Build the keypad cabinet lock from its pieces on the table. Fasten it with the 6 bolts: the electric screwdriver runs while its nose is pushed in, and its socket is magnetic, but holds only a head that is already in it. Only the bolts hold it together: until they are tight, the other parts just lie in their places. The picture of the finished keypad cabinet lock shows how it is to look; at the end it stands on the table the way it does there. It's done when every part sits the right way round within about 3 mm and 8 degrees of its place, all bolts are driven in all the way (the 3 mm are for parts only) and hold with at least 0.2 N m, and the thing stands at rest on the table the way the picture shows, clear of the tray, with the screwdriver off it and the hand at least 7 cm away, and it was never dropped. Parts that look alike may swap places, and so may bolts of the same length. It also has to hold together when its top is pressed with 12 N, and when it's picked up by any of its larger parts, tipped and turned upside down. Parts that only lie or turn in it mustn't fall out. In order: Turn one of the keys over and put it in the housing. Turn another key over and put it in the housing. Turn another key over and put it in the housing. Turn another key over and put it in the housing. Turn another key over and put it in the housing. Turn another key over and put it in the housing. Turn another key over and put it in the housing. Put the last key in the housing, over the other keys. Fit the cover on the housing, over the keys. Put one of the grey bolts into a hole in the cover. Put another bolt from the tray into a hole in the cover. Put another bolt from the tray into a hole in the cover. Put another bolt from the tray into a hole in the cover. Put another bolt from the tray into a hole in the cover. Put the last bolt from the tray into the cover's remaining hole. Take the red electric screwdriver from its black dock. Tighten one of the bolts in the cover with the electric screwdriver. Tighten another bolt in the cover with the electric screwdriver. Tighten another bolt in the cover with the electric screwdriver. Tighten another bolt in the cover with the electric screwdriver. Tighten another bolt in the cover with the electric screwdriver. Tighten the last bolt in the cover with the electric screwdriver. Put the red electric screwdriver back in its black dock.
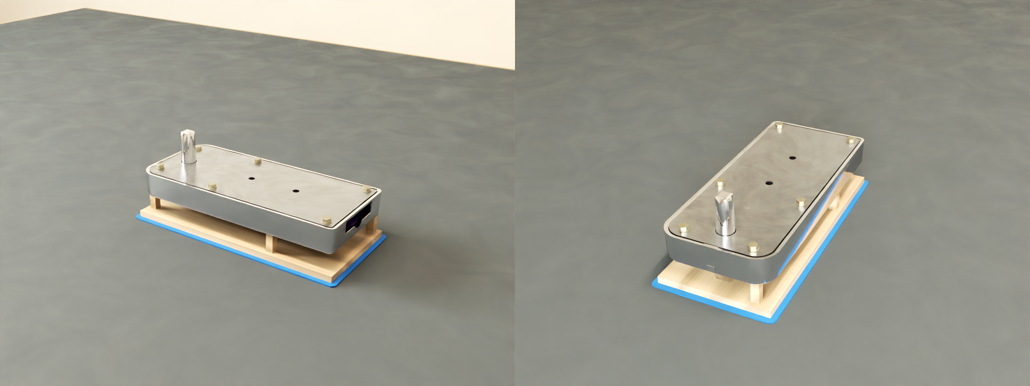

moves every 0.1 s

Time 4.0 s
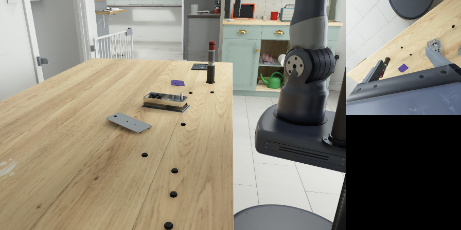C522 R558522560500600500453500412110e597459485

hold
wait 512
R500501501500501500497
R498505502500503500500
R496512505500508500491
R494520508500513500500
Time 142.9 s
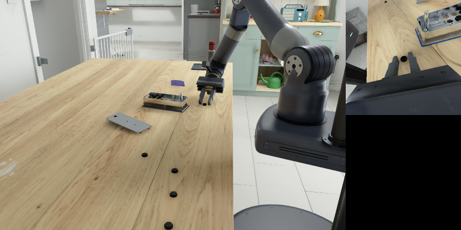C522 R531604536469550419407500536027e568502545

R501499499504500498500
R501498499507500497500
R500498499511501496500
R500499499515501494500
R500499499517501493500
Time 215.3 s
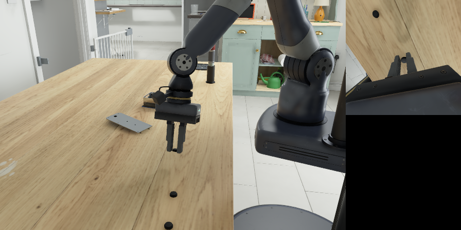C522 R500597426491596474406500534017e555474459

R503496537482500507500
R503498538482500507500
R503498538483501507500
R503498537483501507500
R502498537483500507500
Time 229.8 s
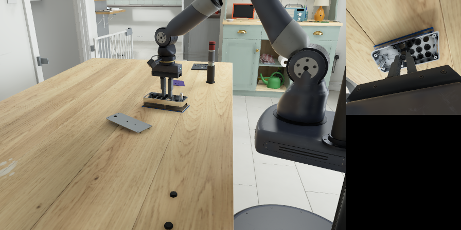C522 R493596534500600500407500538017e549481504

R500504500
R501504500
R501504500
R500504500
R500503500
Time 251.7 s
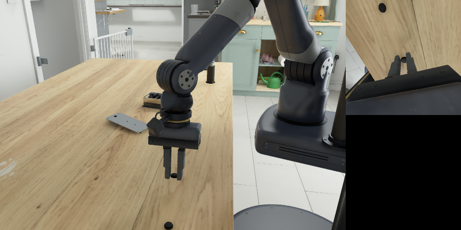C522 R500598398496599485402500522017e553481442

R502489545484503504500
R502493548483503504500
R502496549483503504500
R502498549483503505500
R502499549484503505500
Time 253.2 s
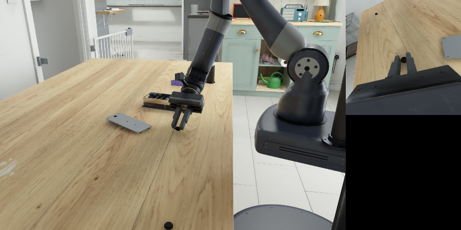C522 R502600468469551420407500537017e542489505

R503508507499500500500
R503505506
R503503507
R503502507
R504502508
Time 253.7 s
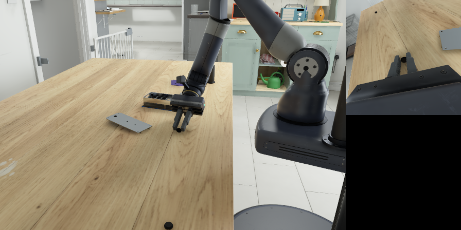C522 R504603472468550419407500537017e541492509

R504503508
R504502508
R504502507
R504501506
R504501505
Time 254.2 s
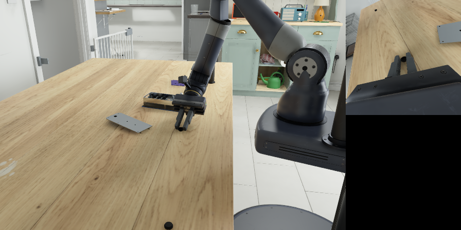C522 R505604476469550419407500536017e542493512

R503501504
R501500503500500500510
R501500502
hold
hold
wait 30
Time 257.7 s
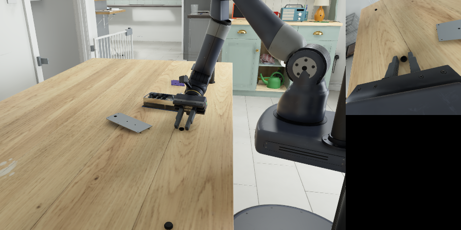C522 R506604477468550419407500536027e542493513

R500500500503500499500
R500499500507501498500
R500498500511501496500
R501498500514501494500
R501499499516502493500
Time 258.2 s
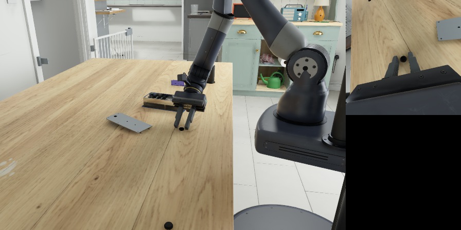C522 R506604477471563428407500538027e545486507

R501500499517502493500
R500500499517502493500
R501500499516502493500
R501500500516503492500
R500500500516503492500
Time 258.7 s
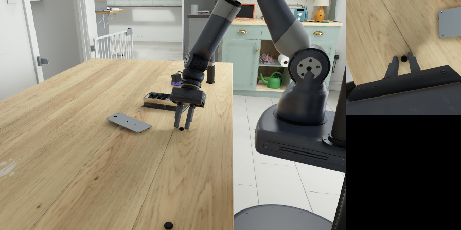C522 R506604477478585452409500542027e551477493

R500500500516502493500
R501500499516502493500
R501500500515503492500
R500501500515503492500
R500501500516502492500
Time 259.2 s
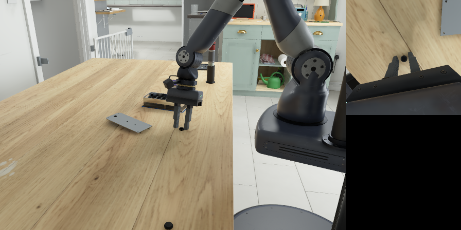C522 R506605476490597480411500546027e553474482

R501500500515502492500
R501500501512502493500
R501500501509502495503
R501501501505501497500
R501501501502501499497
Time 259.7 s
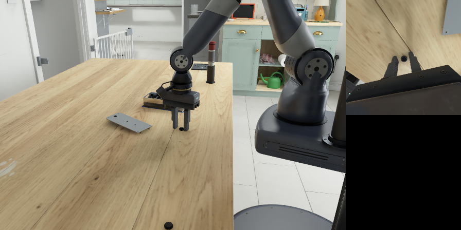C522 R505605476500600500412500548030e551475476

hold
R501500500
hold
R500500500500500500497
hold
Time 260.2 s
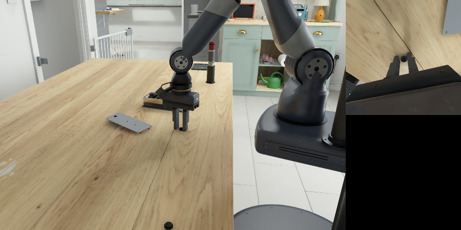C522 R505605476500600500413500549022e550475476

R501500501500499500497
hold
R501500500500500500497
hold
R501500500500500501497
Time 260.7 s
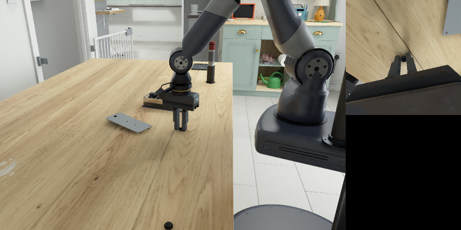C522 R505606476500600501412500548017e550475476

hold
R501499501
R501498501
R500495501
R499490504500501500500
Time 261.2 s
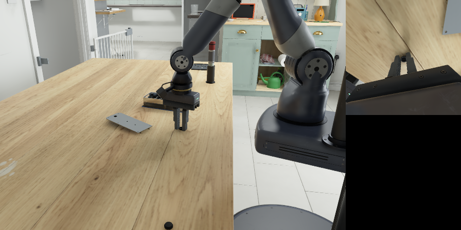C522 R505605476500600501412499548017e551474476

R499485509
R498481517500501500500
R497478524500502500500
R495480532500502500500
R493484539500502500500
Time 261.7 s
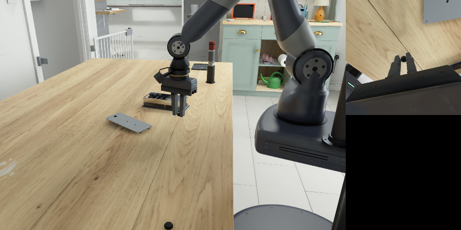C522 R503595487499600501414499551017e557471481

R493491543500503500500
R493496545500503500500
R493499545500502500500
R492500545500502500500
R492499546501503500500
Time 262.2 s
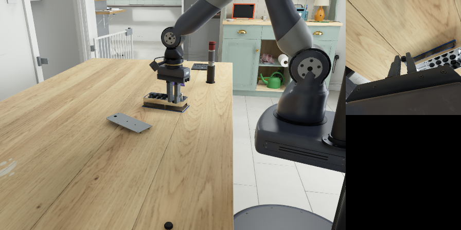C522 R499593511500600500416500555017e555474492

R493499547501503500500
R494500544501502500500
R494502542500502500500
R495503535500502500500
R496504526501502500500
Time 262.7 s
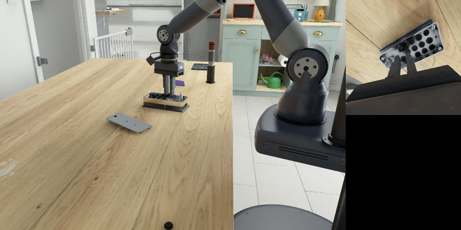C522 R495593534500600500419500558017e551480503

R497504516
R499504508
R501502503
hold
R500499500
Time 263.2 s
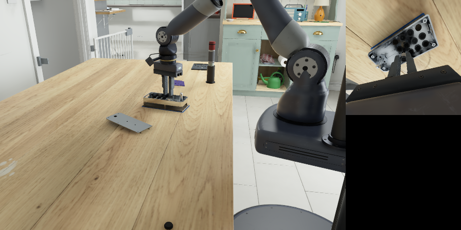C522 R494595538500600501419500559017e550482506

hold
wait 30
R501500500
R501501500
R501503500499501500500
R501504500
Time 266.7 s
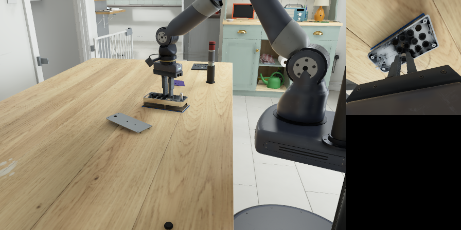C522 R494596538500600500420500560017e550482506

R500504500
R500504499
R500504499
R501503500
R501503500
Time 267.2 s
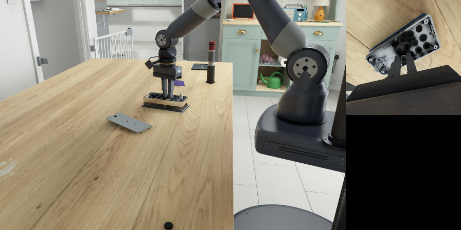C522 R494598538500600500420500560017e548483507

hold
R501501499
hold
R501500500
hold
R501500500
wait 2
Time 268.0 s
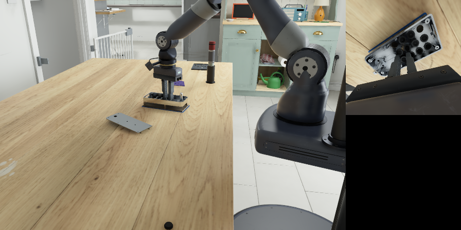C522 R494599538500600500420500560017e548484507

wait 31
R501499501
hold
hold
hold
hold
hold
hold
hold
hold
hold
hold
hold
hold
hold
hold
hold
hold
hold
R501499500500500500505
hold
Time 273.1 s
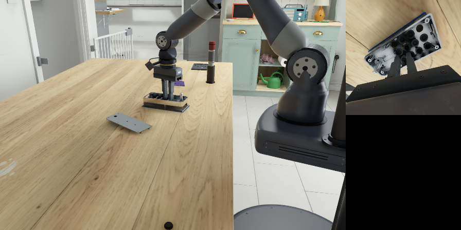C522 R494599538500600500420500560022e548484507

hold
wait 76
R501498500
R500496500
R500494500
R501490499
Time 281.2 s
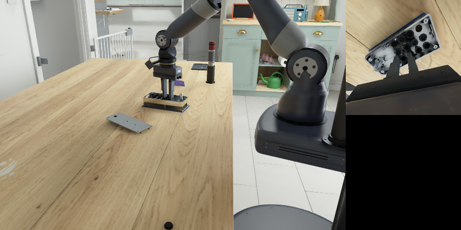C522 R494598538500600500420500560022e549483507

R502486497500499501500
R501483492
R501482484500498500504
R502485473500497499500
R502488463500497500503
